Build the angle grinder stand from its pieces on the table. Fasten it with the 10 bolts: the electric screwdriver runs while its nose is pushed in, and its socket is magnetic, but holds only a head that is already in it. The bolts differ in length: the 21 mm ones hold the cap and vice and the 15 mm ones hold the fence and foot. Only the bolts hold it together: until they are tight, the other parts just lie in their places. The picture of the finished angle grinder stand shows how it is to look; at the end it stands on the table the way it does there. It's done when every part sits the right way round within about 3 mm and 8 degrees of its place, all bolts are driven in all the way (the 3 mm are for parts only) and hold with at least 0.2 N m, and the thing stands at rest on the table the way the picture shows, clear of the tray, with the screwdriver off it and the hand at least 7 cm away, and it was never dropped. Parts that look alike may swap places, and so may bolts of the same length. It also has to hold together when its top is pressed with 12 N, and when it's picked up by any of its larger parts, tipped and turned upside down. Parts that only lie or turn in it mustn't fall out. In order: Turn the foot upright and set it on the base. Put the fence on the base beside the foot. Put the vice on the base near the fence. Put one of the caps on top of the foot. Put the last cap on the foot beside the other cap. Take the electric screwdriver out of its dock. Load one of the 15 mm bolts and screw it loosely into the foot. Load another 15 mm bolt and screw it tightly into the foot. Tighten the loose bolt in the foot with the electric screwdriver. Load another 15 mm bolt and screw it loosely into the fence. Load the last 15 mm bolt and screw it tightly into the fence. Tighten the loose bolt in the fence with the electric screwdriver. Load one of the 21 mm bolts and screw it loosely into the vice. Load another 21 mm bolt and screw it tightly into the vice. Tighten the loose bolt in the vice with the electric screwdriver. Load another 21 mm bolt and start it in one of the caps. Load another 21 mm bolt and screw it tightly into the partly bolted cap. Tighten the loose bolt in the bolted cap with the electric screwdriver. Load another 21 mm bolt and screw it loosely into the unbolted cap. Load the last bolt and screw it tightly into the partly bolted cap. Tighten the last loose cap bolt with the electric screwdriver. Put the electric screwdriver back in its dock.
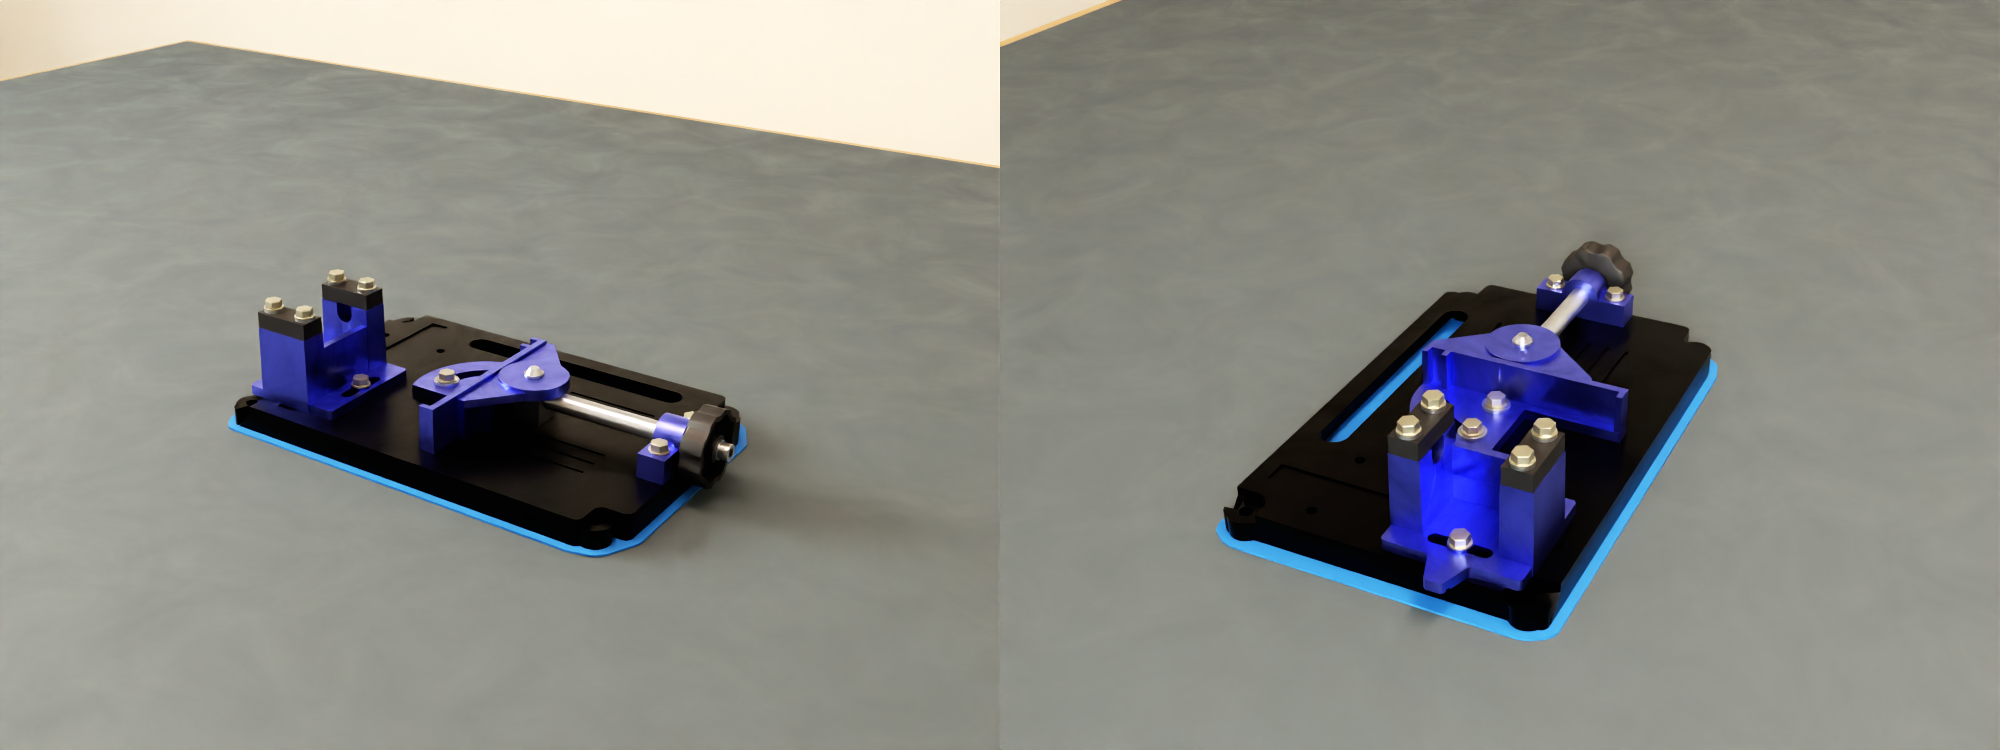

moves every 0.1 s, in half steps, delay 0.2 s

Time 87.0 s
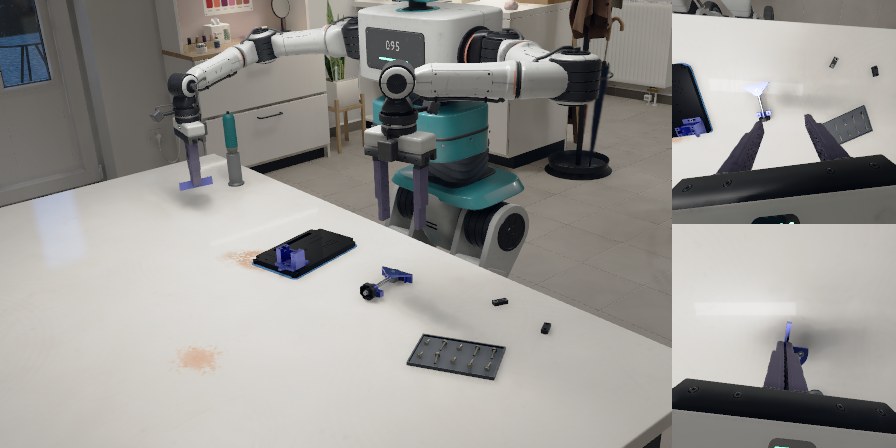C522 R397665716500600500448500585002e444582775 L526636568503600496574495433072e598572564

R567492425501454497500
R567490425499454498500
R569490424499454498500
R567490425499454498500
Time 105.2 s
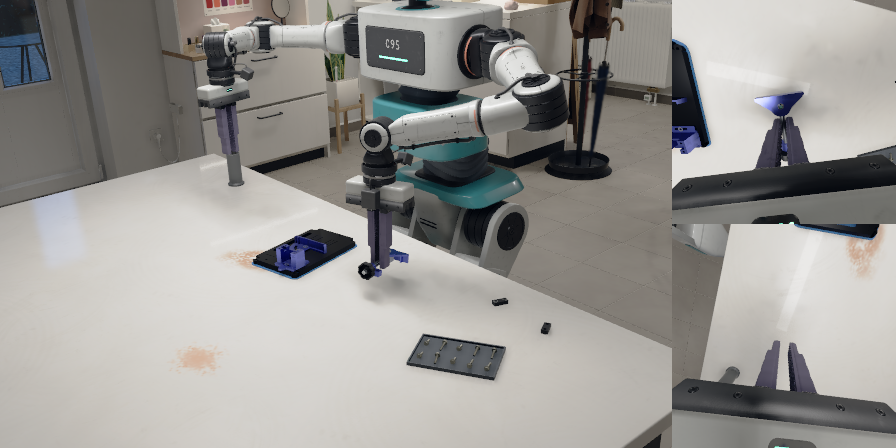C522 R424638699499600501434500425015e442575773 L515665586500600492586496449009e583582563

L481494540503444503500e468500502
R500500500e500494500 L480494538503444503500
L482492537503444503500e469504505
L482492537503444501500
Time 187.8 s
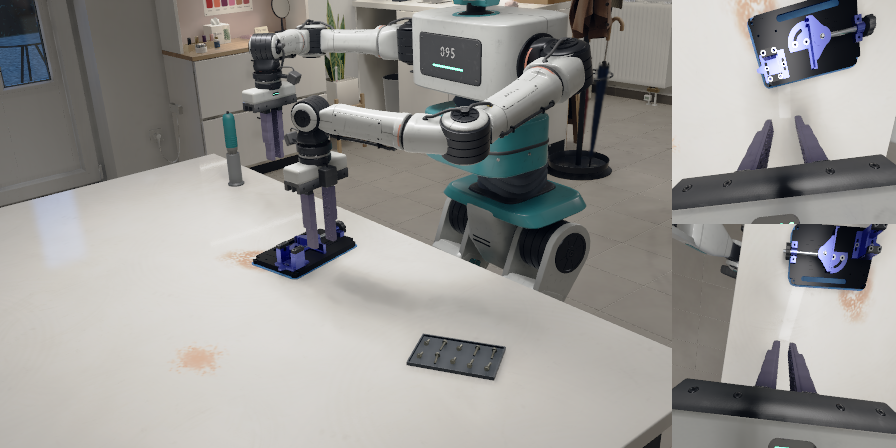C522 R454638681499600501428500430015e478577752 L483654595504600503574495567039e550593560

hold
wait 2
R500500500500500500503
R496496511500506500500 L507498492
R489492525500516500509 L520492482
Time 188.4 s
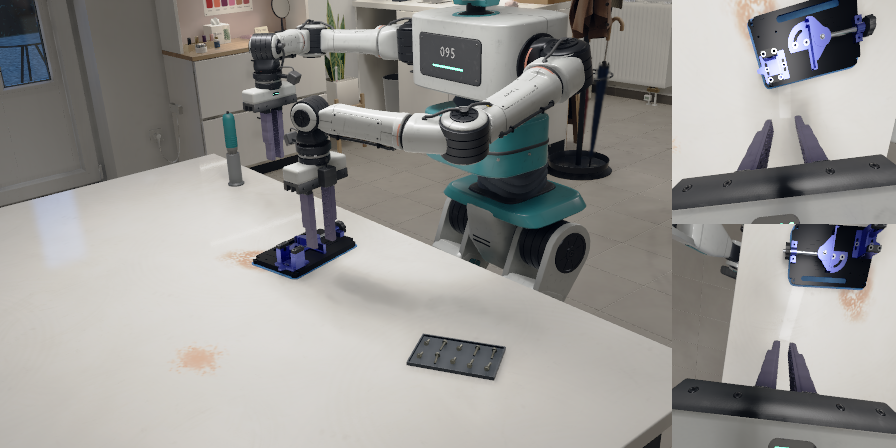C522 R454638681499600501428500431015e478577752 L483654595504600503574495567039e550593560

R481486544500528500500 L537488470
R474482558500536500518 L549486458
R467478572500544500500 L560482448
R463474581500552500508 L570478441
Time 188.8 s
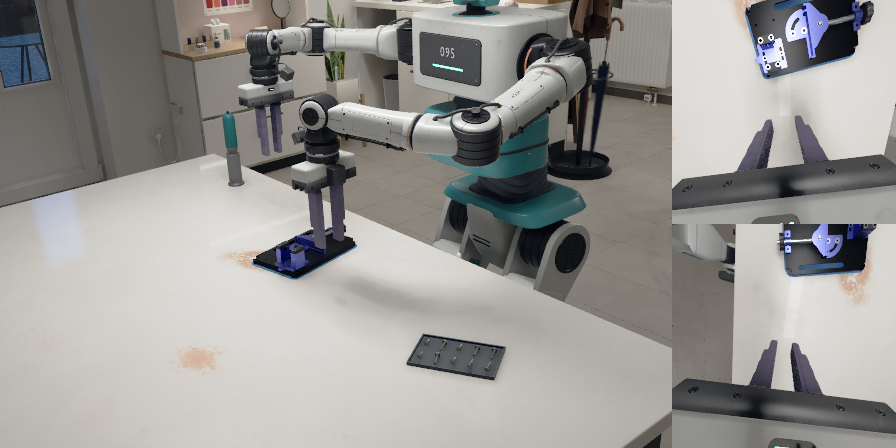C522 R451636688499600501418500443033e481577756 L489653590504600502574496567039e554593555

R461472588500556500500 L574476437
R458472590502556499509 L575476434
R458474590503556501500 L575476434
R460474589501556502508 L575476434
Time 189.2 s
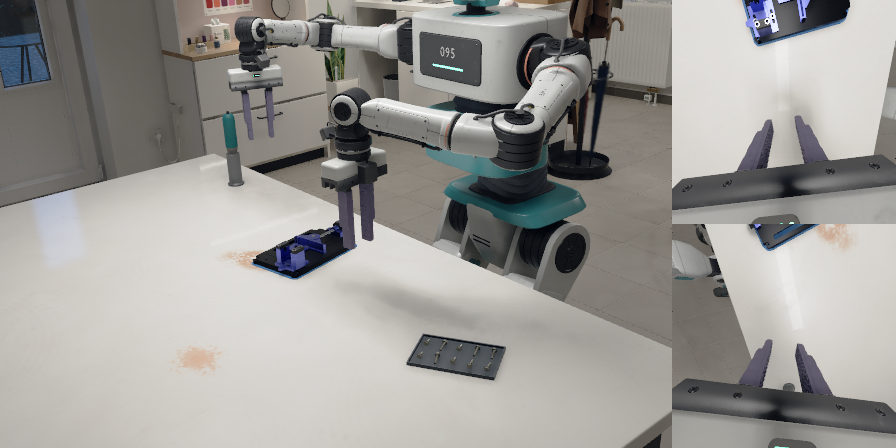C522 R443630706500600500402500479050e488576764 L504648577503600502574496567039e569592544

R460472591501556502500 L575476434499500498500
R460472591502556499509 L576476436
R461474588502554499500 L576478436
R462474586503554501505 L572478436
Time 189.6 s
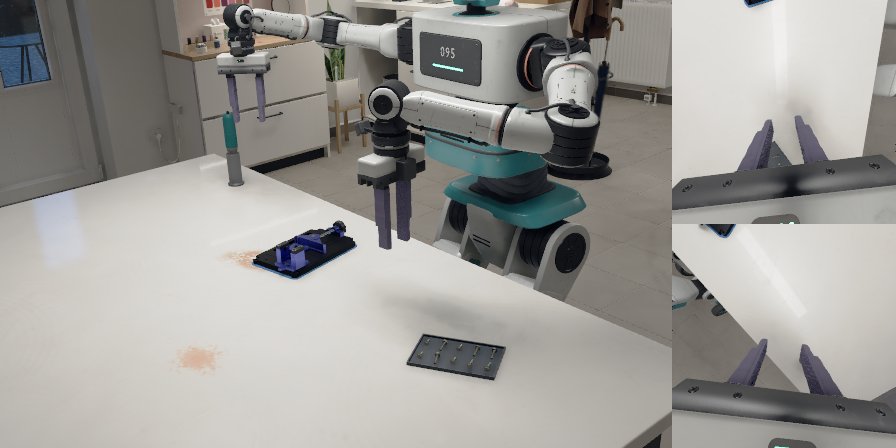C522 R434624726500600500402500522067e492575769 L520642562503600502574496567039e588589535

R465476578503548501500 L564480444
R470482564501540502503 L555482452
R477488550503530501500 L541488464
R483490534503522501500 L528492474
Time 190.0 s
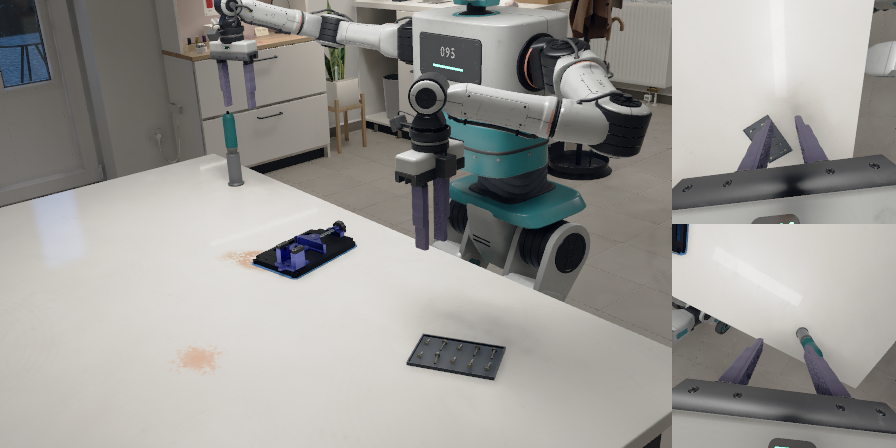C522 R426619745501600500418501557075e493574769 L535638549503600502574496567039e606585532

R489494518503512501500 L515496484
L506498495
hold
R500500500500500500500
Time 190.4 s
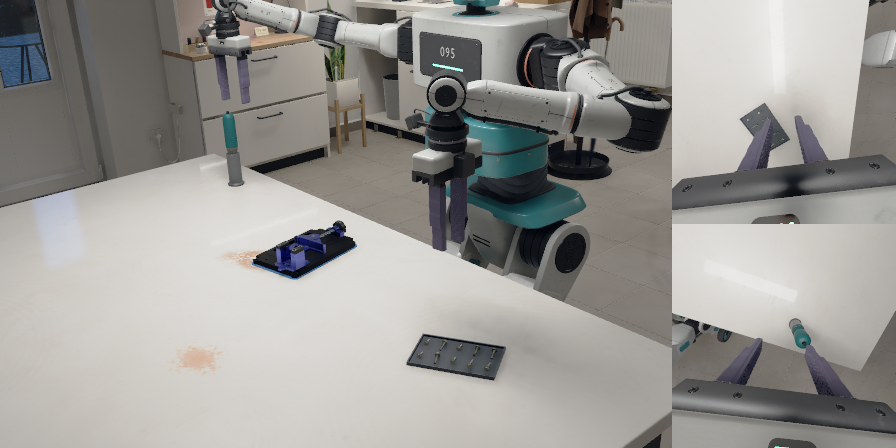C522 R423617751501600501427500568075e491574768 L541636544504600502574496567039e614584532

hold
hold
hold
hold
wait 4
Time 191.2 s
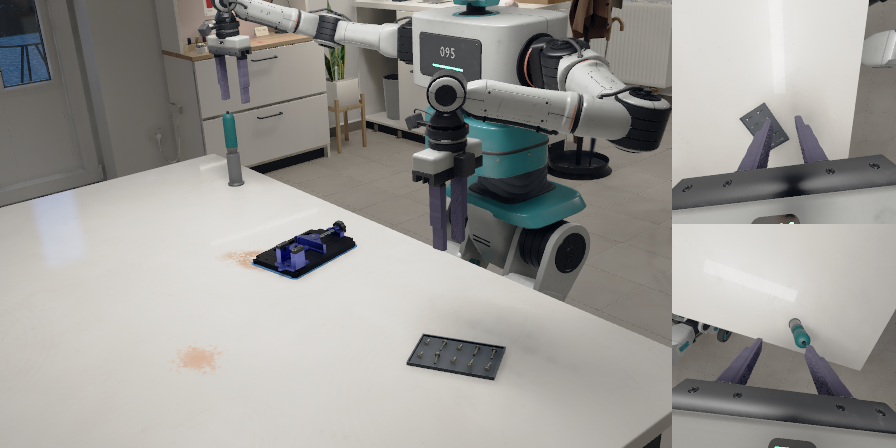C522 R423617751501600501427500568075e491574768 L541636544504600502574496567039e614584532

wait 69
R497500503
R489500510
R480500518
R473500523
R472500524e487490486
R477500522499500503500 Le502498499
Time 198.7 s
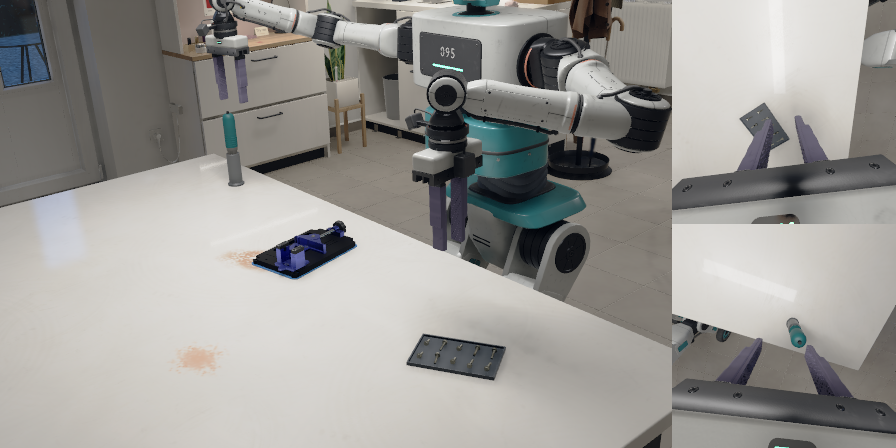C522 R420617753501600501427500568075e490574767 L541636544504600502574496567039e614584532

R483502516e494494492
R491500509 Le500508500
hold
hold
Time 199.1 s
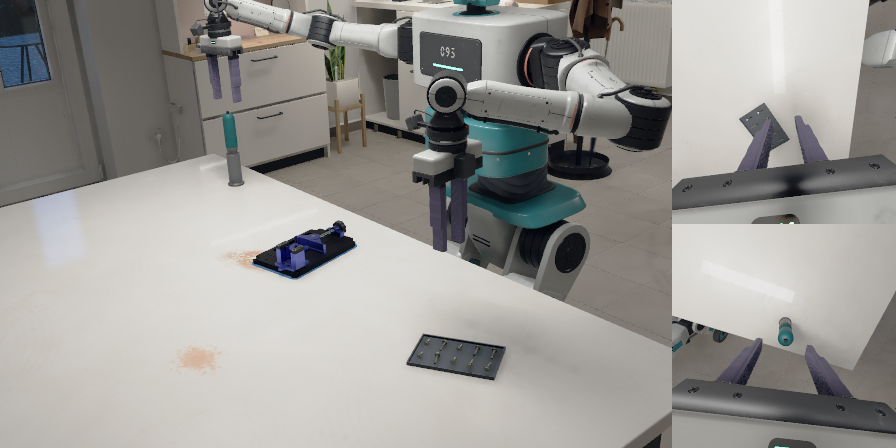C522 R416618758501600500427501568075e487573763 L541636545504600502574495567039e614583532

hold
hold
hold
hold
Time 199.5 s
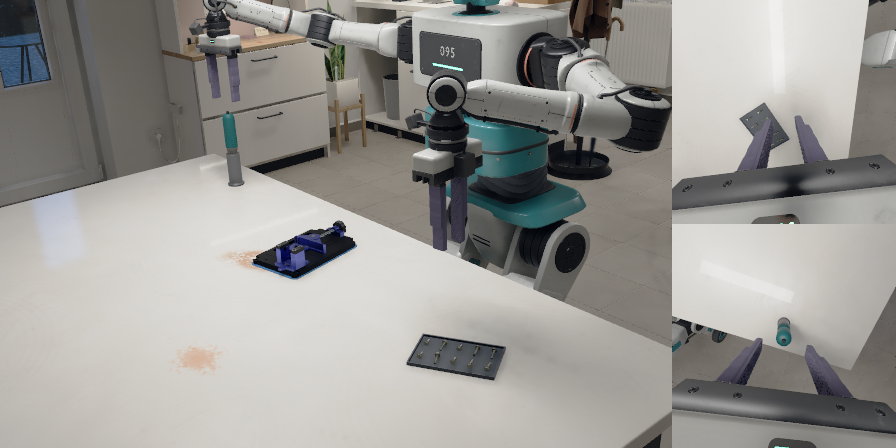C522 R415617758500600500427500568075e487573763 L541636544504600502574496567039e614583532

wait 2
R500504500
R500516500
R499532498502498499503
R499546498
R499556498500500500494
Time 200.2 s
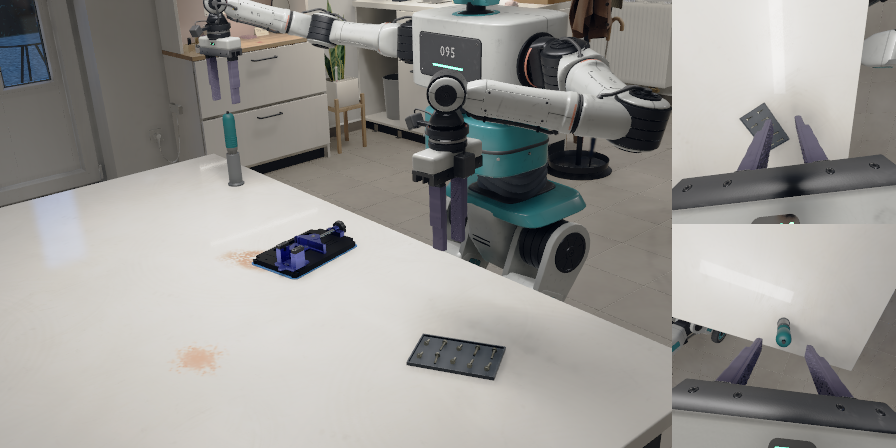C522 R415620758500600500427500568075e487573764 L541636544504600502574496567039e614583532

R501562502
R501564502500500500487
R500566500
R500564500498500501496
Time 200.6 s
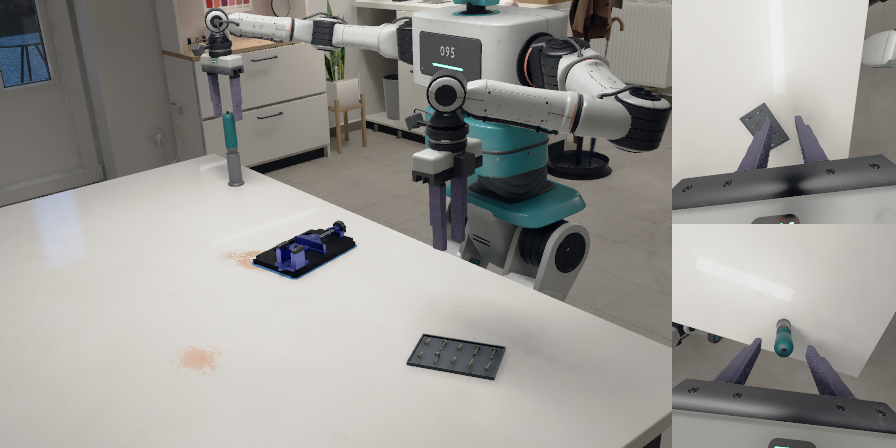C522 R415632758501600501427500568068e489576766 L541636544504600502574496567039e614583532

R500558500
R500550500
R499538498
R499526498
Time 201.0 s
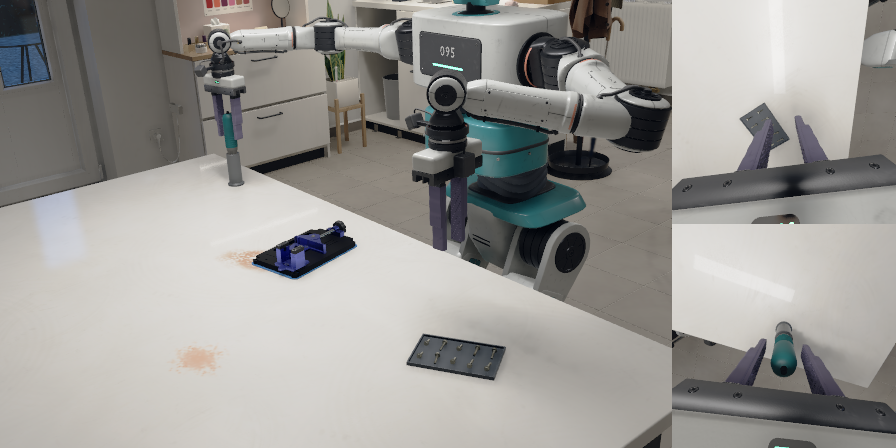C522 R415646758501600501426500568061e490578767 L541636545504600502574496567039e614583532

hold
R500502500500500500503
hold
R500500500
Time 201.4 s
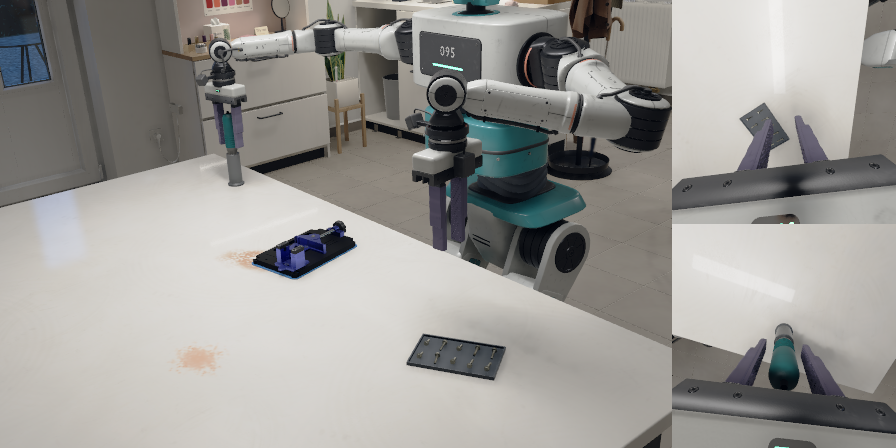C522 R415650758501600501426500568061e490579767 L541636544504600502574496567039e614583532

hold
R500500500500500500496
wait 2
R500500500500500500506
hold
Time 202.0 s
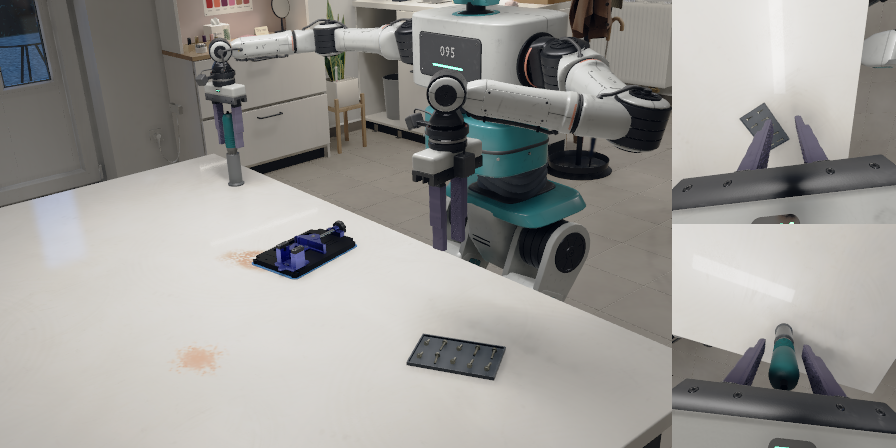C522 R415650758501600501426500568064e490579767 L541636544504600502574496567039e614583532

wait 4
R500500500500500500460
R500500500500500500460
R500500500500500500460
hold
R500500500500500500460
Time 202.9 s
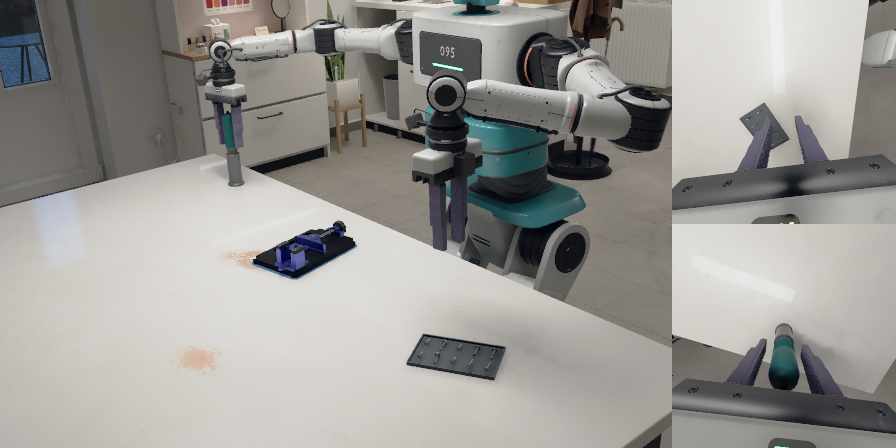C522 R415650758501600501426500568058e490579767 L541636544504600502574496567039e614583532

R500500500500500500490
R500500500500500500490
R500492500500500500490
R500478500
R500458500
R500444500
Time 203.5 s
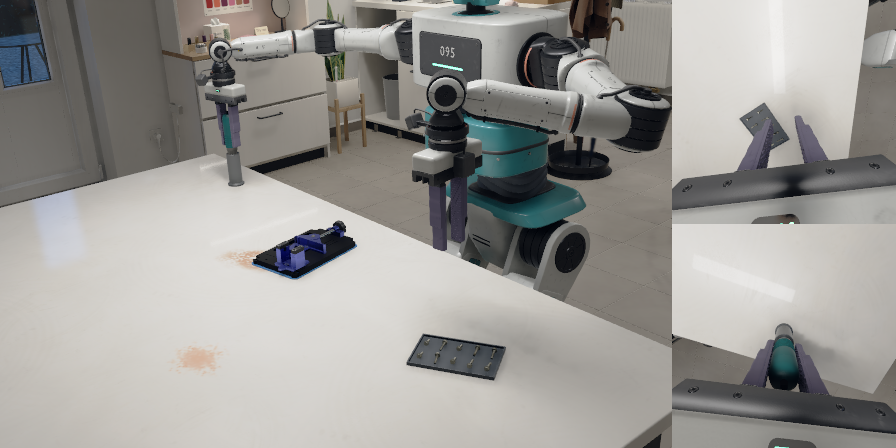C522 R415650758501600500426500568035e490579767 L541636545504600502574495567039e614584532

R500436500
R500432500
R500430500
R500430500
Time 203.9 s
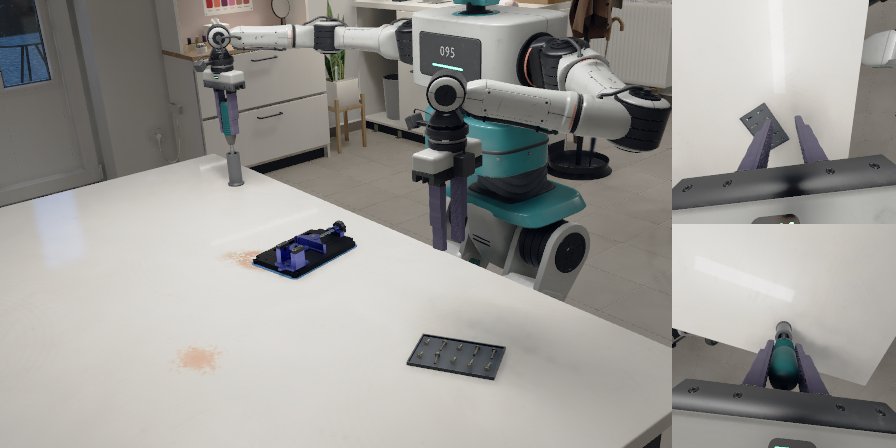C522 R415640758501600500426500568035e490578767 L541636544504600502574496567039e614583532

R502436499
R502442499
R502454499
R500466500
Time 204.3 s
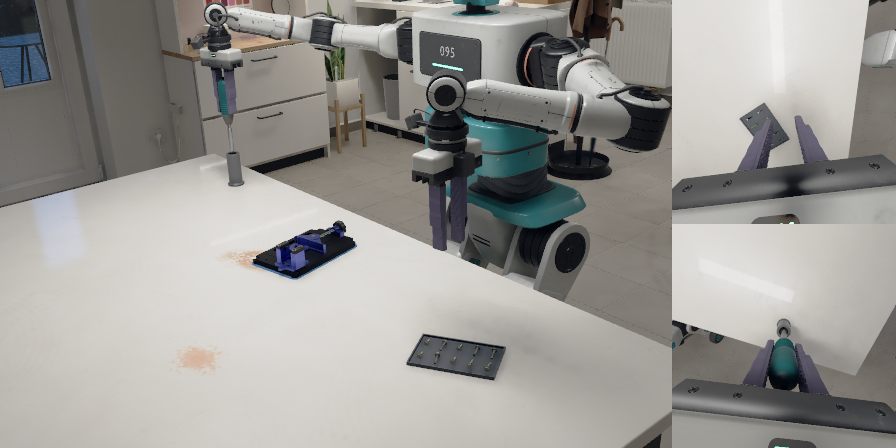C522 R415625758501600500426500568035e488575765 L541636544504600502574496567039e614583532

R500478500
hold
hold
hold
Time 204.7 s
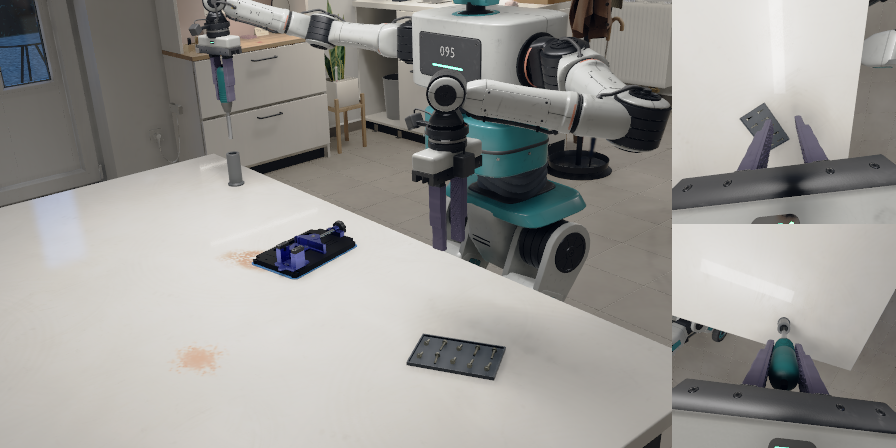C522 R415617758501600500426500568035e486573763 L541636544504600502574496567039e614583532

hold
L501500497500498500503
L501502497500492500500
L502506495500482500497
L503508492500470500500
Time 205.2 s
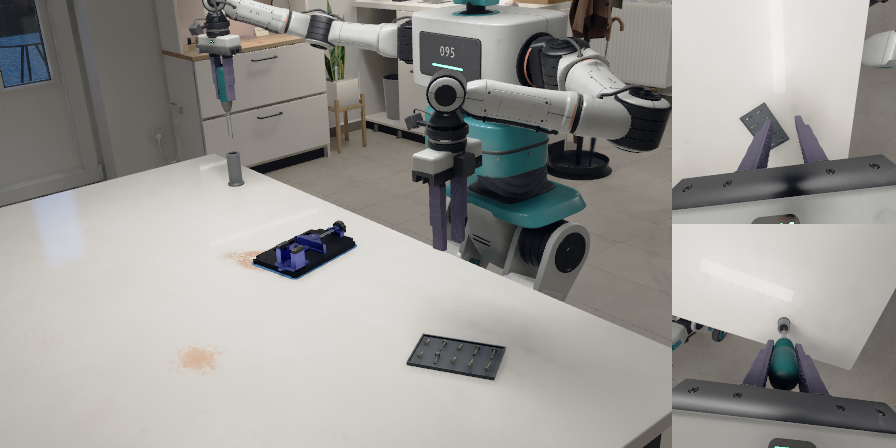C522 R415617758501600500426500568035e486573763 L541636544504600502573495568039e614583532

L505510491500462500492
L506512489498456501500
L505514487498450501500
L506516489500446500500
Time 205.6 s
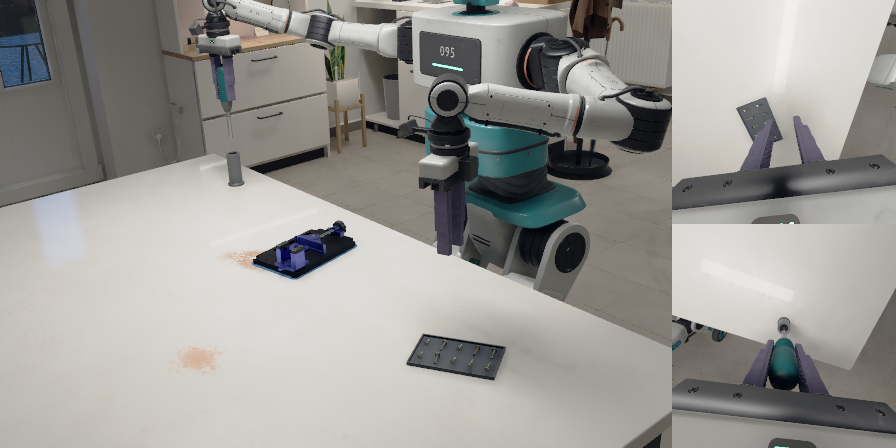C522 R415617758501600500426500568035e486573763 L541638542504600503554496584034e614584532

L505516487500444500496
L505516487500444500500
L508516488498446501500
L508516488498446501500
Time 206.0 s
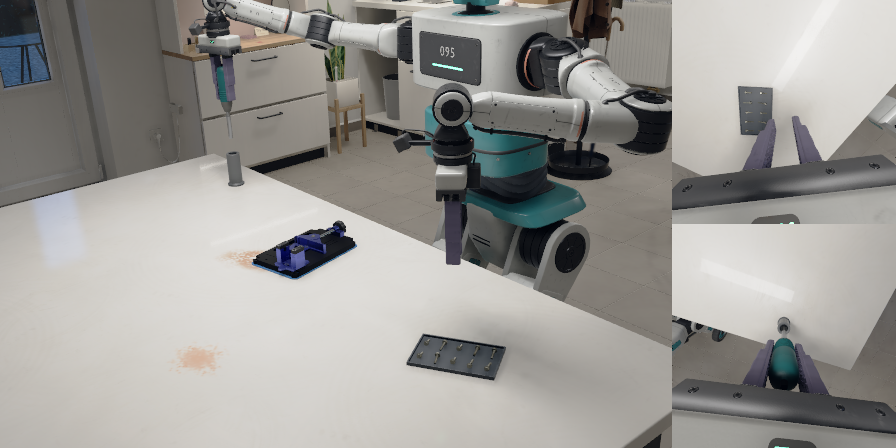C522 R415617758501600500426500568035e486573763 L541641539502600504516496599030e616585532

L505514487501444502496
L505514487501444502500
L507516486500446500497
L508516488500446500500
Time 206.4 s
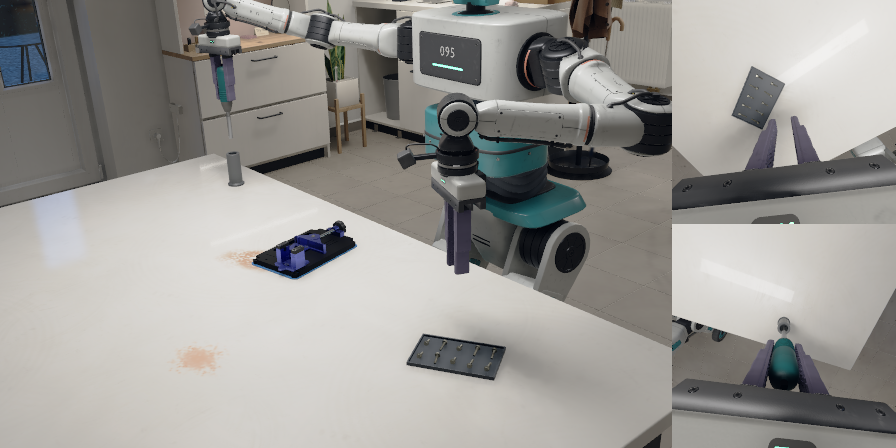C522 R415617758501600500426500568035e486573763 L541645535500600504474496596026e618586533

L506516489498444501500
L507514486498444501500
L507514486500446500496
L507516486500446500500
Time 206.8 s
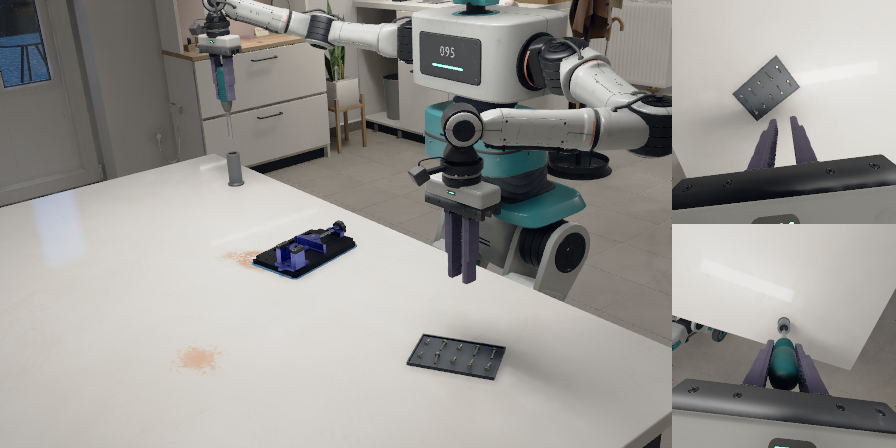C522 R415617758501600500426500568035e486573763 L542648531498600503437497577023e620586533

L506518489500450500500
L505528491500462500500e504498500
L502538495500474500500
L501536497
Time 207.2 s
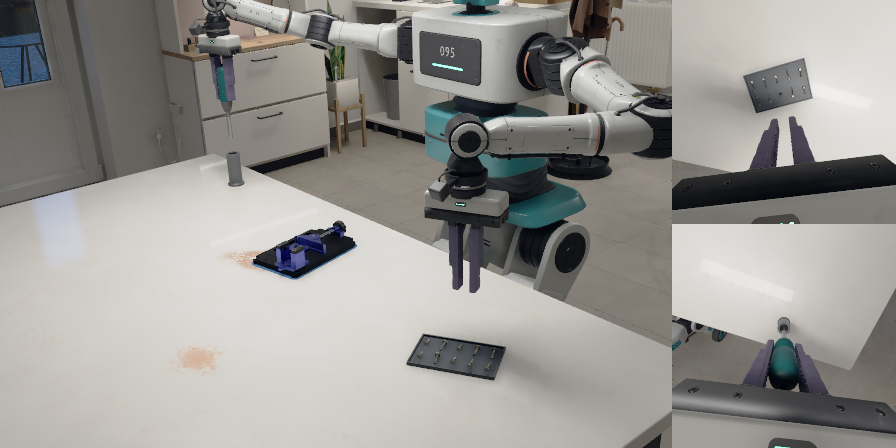C522 R415617758501600500426500568035e486573763 L544652527497600502412496547019e621587533

L500530500
L500518500500500500500
hold
hold
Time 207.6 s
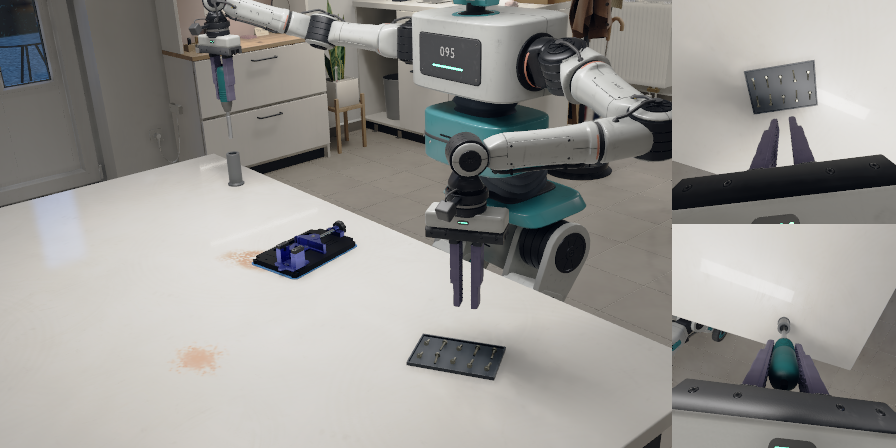C522 R415617758501600500426500568035e486573763 L544659527497600502408496540019e621588533

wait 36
L498504496500500500503
L494512487
L490522478500502500494
L486528469498504501500
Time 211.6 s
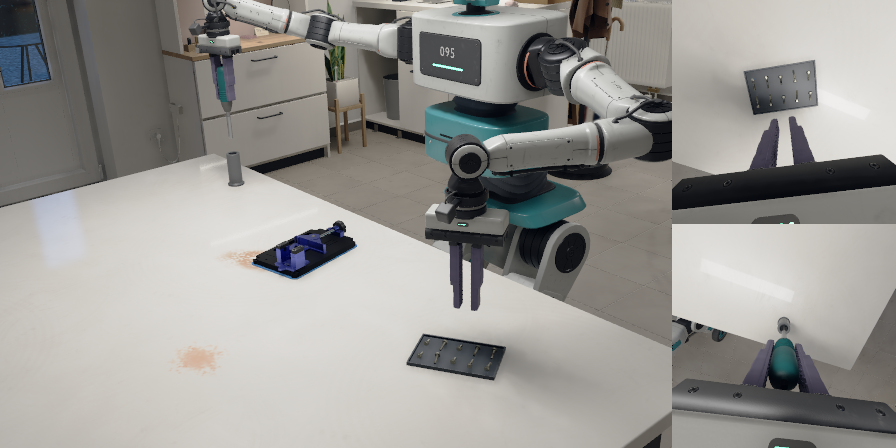C522 R415617758501600500426500568035e486573763 L544660526497600502408497540019e621588533

L482532466499504503488
L482532466
L486528469500502500500
L489520476
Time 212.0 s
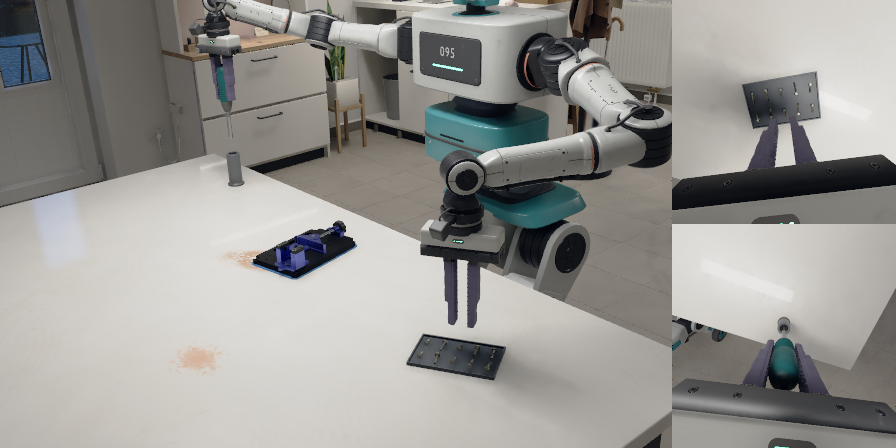C522 R415617758501600500426500568035e486573763 L541665520497600502409496542014e617591533

L493514485498502501500
hold
hold
hold
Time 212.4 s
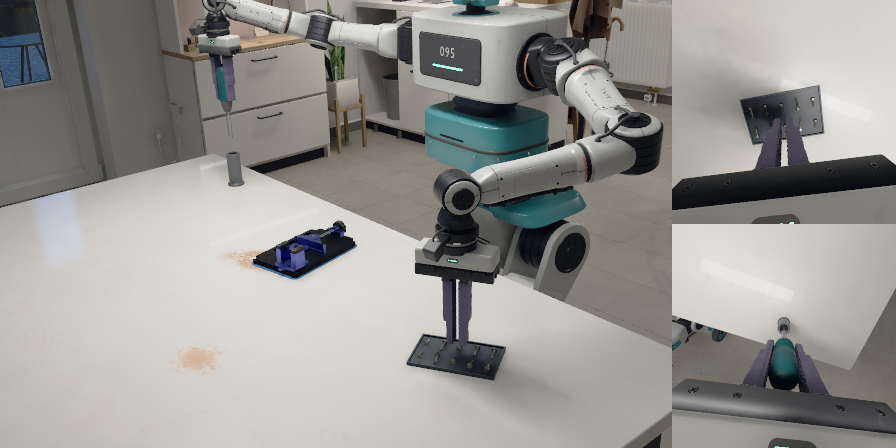C522 R415617758501600500426500568035e486573763 L538670515497600502410496543009e613593533

L500500500
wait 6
L499500498
L498502496
L497506495
L497508495500502500500
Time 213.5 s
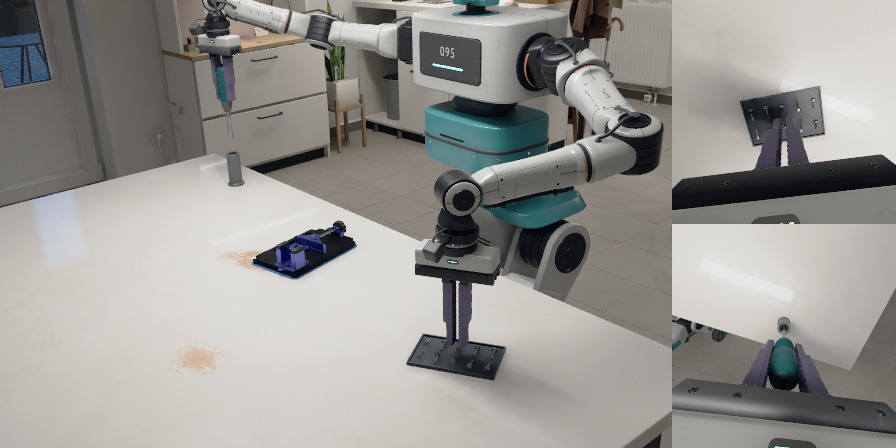C522 R415617758501600500426500568035e486573763 L538671515497600502410496543009e613593533

L497508495
L499506494
L499506494501502502500
L497508493
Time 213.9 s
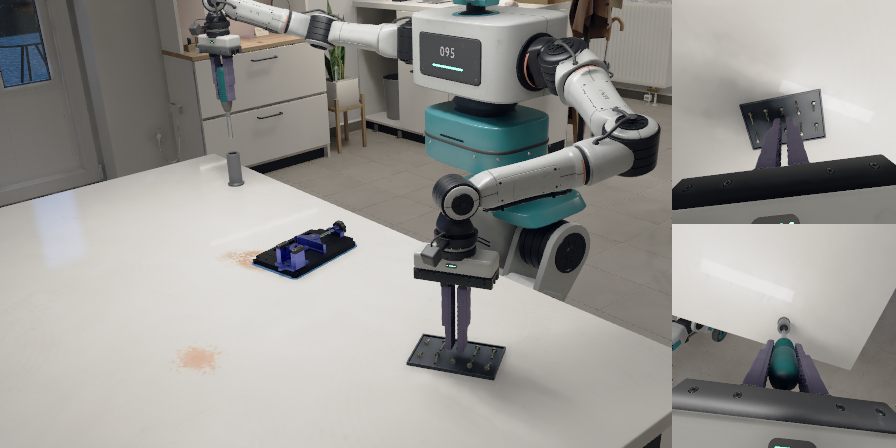C522 R415617758501600500426500568035e486573763 L538672514497600502410496544009e612594533

L497508493500500500500
L498508496
L500508500
L500510500
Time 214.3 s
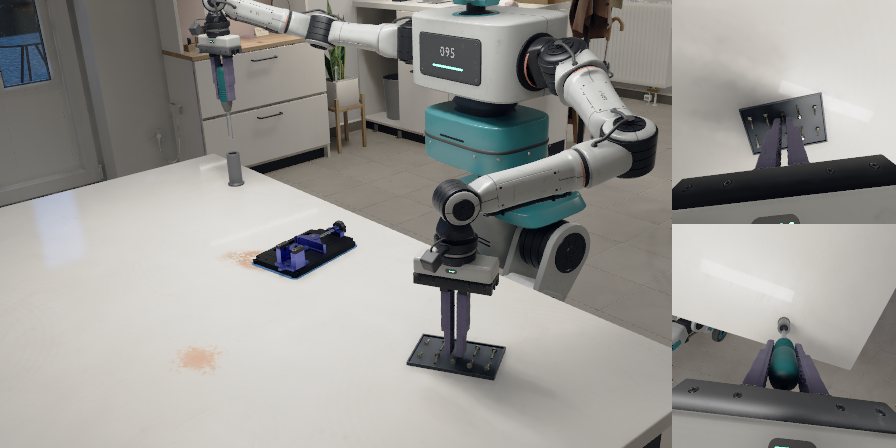C522 R415617758501600500426500568035e486573763 L537673512496600502411496545009e611595534

L500510500
L500510500
L500508500
L500506500
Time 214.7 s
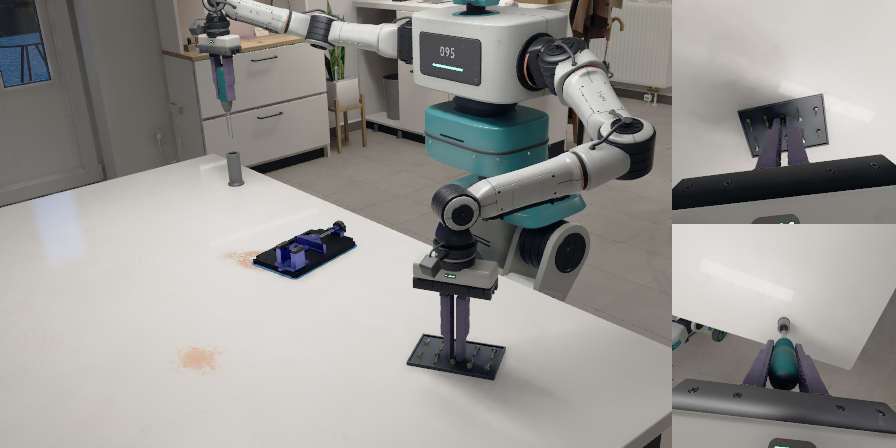C522 R415617758501600500426500568035e486573763 L537675512496600502411496545009e611595534

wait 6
L500502500500500500491
hold
hold
hold
hold
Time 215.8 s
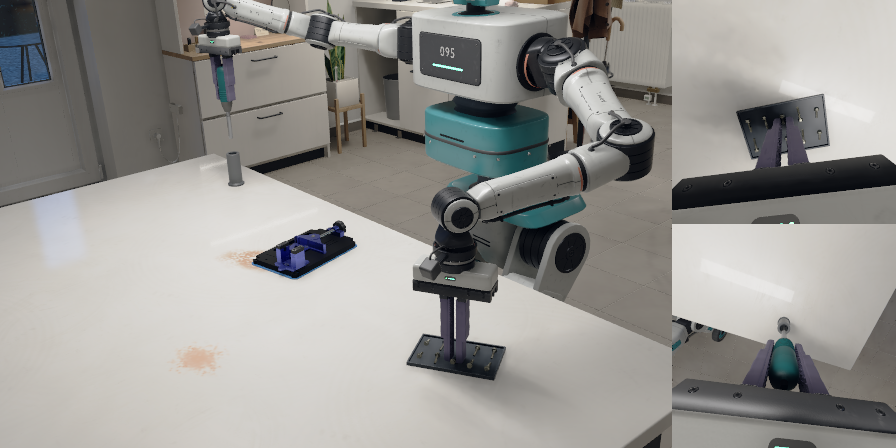C522 R415617758501600500426500568035e486573763 L537676513497600502411496545009e611596534

hold
R506496495 L502496499
R518496487 L502482499
R533494476 L496466506503504503500
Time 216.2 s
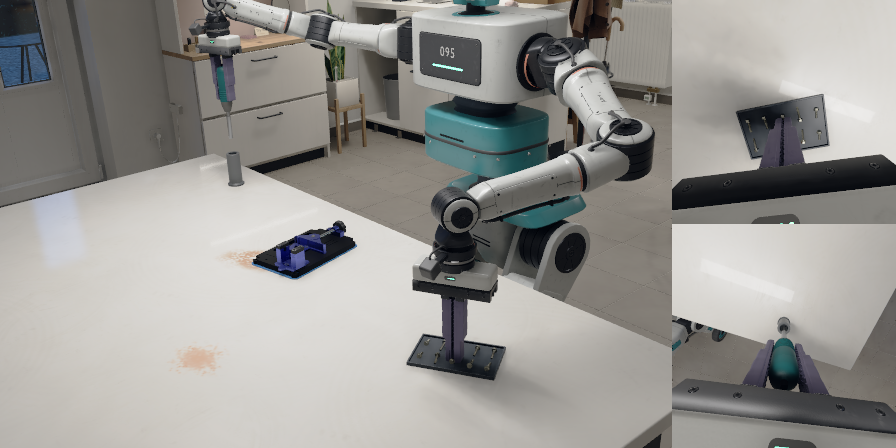C522 R415617758501600500426500568035e486573763 L537676513496600502411496545003e611596534

R549492464500500500500 L489460523510516507500
R562490454 L478464543517532512500
R574490446 L467472566523546520500
R582490440 L459476578525554526500
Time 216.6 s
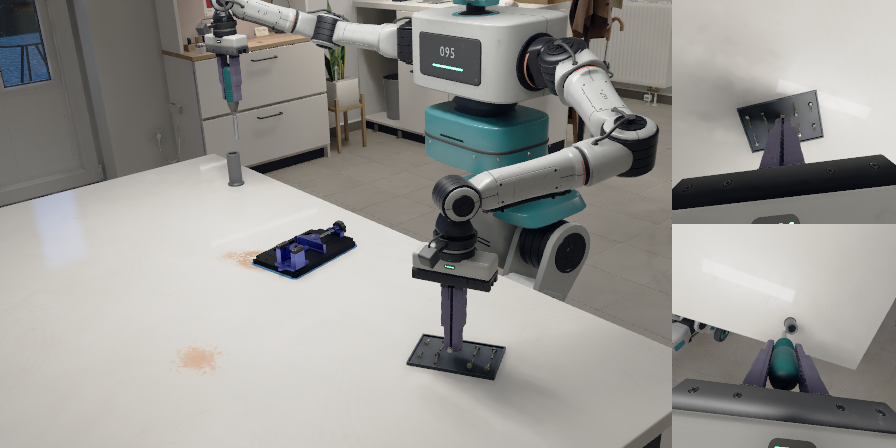C522 R422617753500600501426499568035e491574768 L536670515494600505413492549003e612594533

R585490436 L457474584526556532500
R585490436 L456472586526558537500
R584490439 L458472585523556540500
R584490439 L456472586520554544500
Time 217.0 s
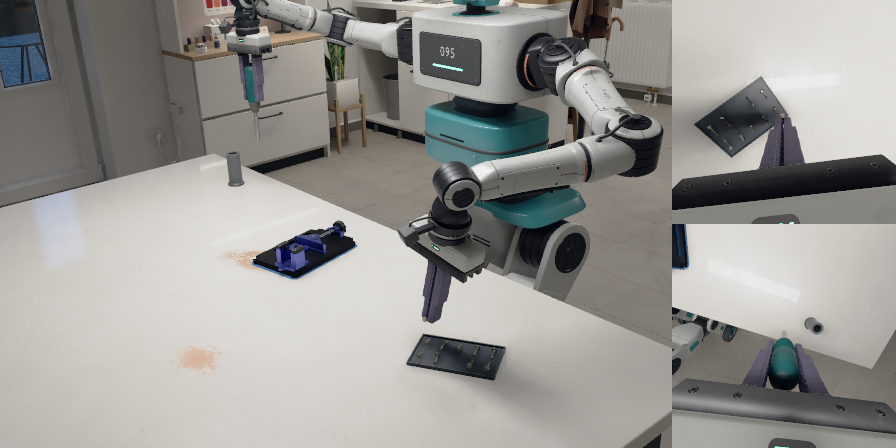C522 R439615741500600502426499568035e500574775 L527664532483595527442468574003e613594534

R585490436 L455470585517552547500
R585490436 L457470584516550550500
R585488436 L459468583514546553500
R583488437 L459468583513544556500
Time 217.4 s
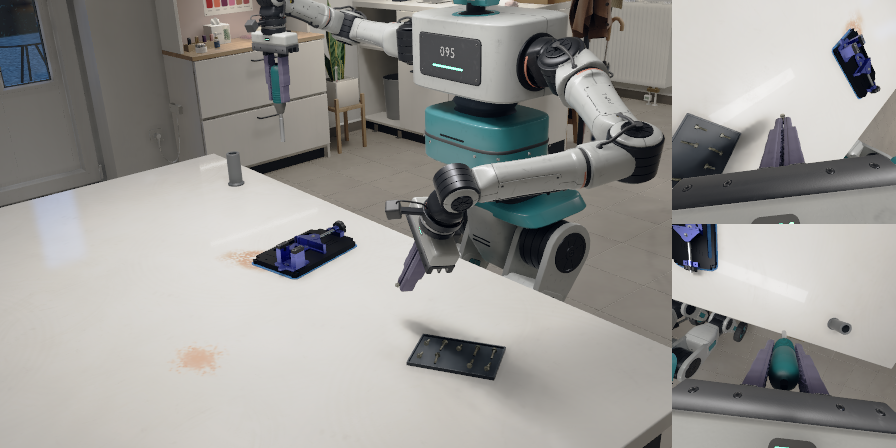C522 R457614727500600501426499568035e504574778 L518657552470581551490445583003e614598535

R583488435 L458466581510540559500
R581490432 L459468578509536562500
R577490429 L462468579507534563500
R568490422e436486448 L461468578505530564500e485544520
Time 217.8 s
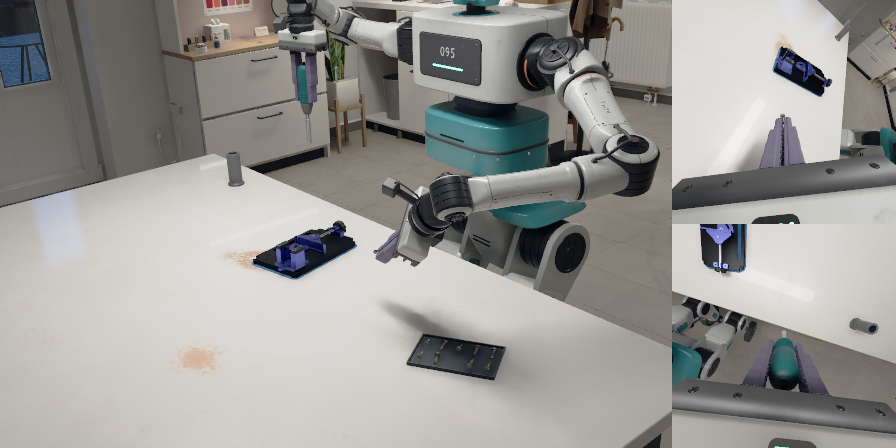C522 R476612714500600501427499568035e502574777 L510649570461561569541444572003e613604537

R555488413 L460468576505524564500
R541486404 L463470568503520560500
R530488398e423472395 L470476558502514552500
R519490394e438462394 L477480546502510543500
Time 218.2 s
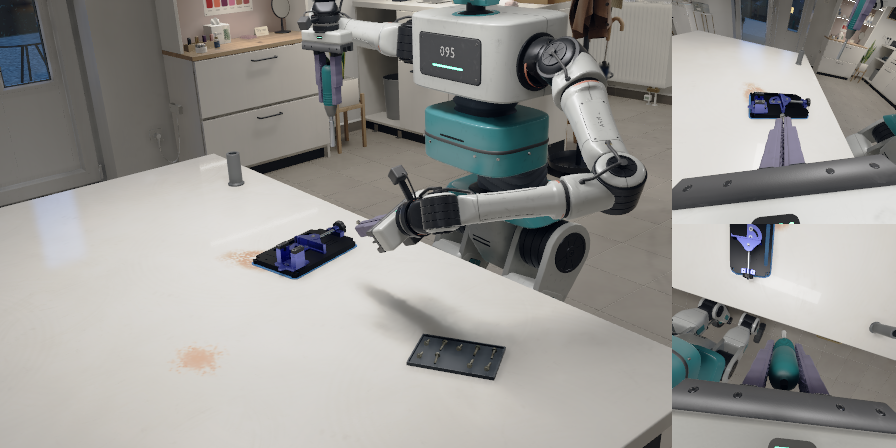C522 R490610697500600501427499568035e489571765 L503642588455537581577470557003e610614541

R509490395e455452402 L485484534502506532500
R502488394e466452403 L490488520500502520500
R501490392e478450404 L496496511500502509500
R500490390
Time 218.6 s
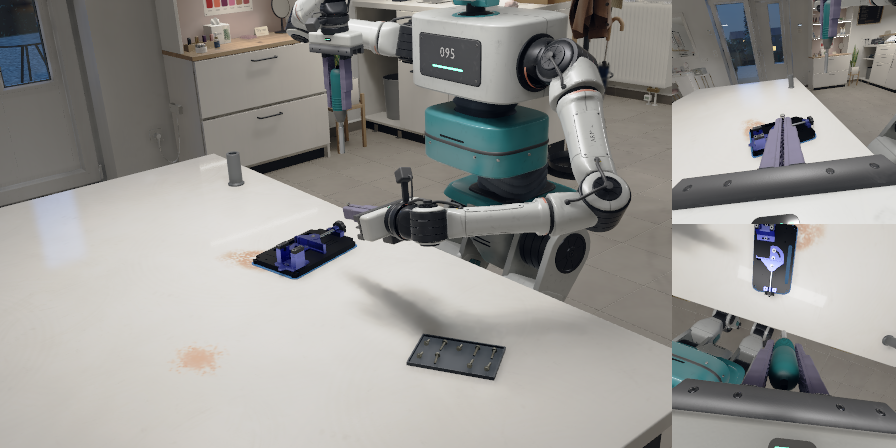C522 R495608675501600502426499568035e474563742 L499637598452520586587497549003e607623547

R498488391e491468400
R499490393496500502500
R499490393
R498490391
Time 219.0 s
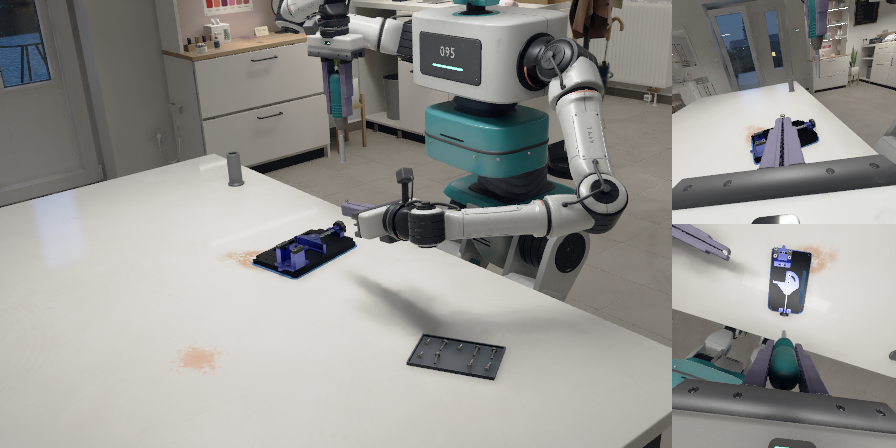C522 R495607652501600502427500568035e470555720 L499637599452518586587501549003e606624548

R498490391
R499490393
R500490394
R499490402
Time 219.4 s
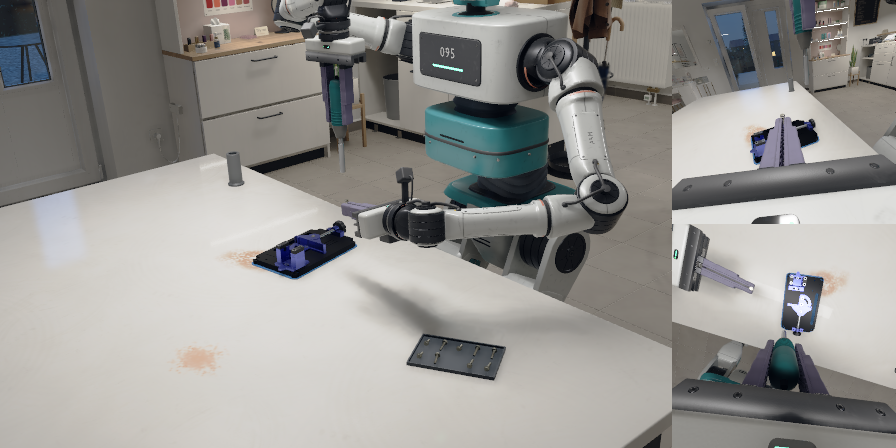C522 R495605629501600501427500568035e472552698 L499637599452518586587501549003e606624548

R498490415
R497492431
R499494450
R498494468
